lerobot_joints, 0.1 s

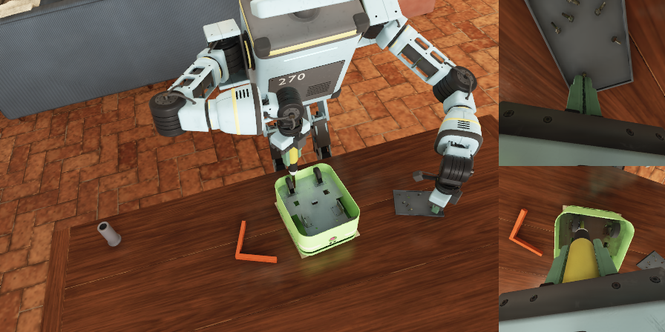R joints 124 40 -95 123 98 -87 55, 391 -141 1006, 0 0 -100, -47 88 0, 36. L joints 79 36 -67 75 64 -85 70, 563 280 775, 0 0 -100, -59 81 0, 2. Torso joints 440. Base. Camera 1095 -323 1862, -64 5 -77, 23 97 -13
{"right_j1.pos": 124.3, "right_j2.pos": 39.7, "right_j3.pos": -95.4, "right_j4.pos": 123.1, "right_j5.pos": 98.5, "right_j6.pos": -86.8, "right_j7.pos": 54.6, "right_grip.pos": 32, "left_j1.pos": 79.2, "left_j2.pos": 36.5, "left_j3.pos": -67.2, "left_j4.pos": 74.6, "left_j5.pos": 64.2, "left_j6.pos": -84.5, "left_j7.pos": 70.0, "left_grip.pos": 2, "t1.pos": 439.6, "forward.pos": 0.0, "left.pos": 0.0, "turn_left.pos": 0.0}

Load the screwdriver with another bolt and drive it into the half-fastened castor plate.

{"right_j1.pos": 125.0, "right_j2.pos": 39.8, "right_j3.pos": -94.7, "right_j4.pos": 123.1, "right_j5.pos": 99.5, "right_j6.pos": -87.5, "right_j7.pos": 54.6, "right_grip.pos": 23, "left_j1.pos": 79.7, "left_j2.pos": 36.8, "left_j3.pos": -66.9, "left_j4.pos": 75.5, "left_j5.pos": 64.4, "left_j6.pos": -85.5, "left_j7.pos": 70.4, "left_grip.pos": 0, "t1.pos": 439.5, "forward.pos": 0.0, "left.pos": -0.2, "turn_left.pos": 0.0}
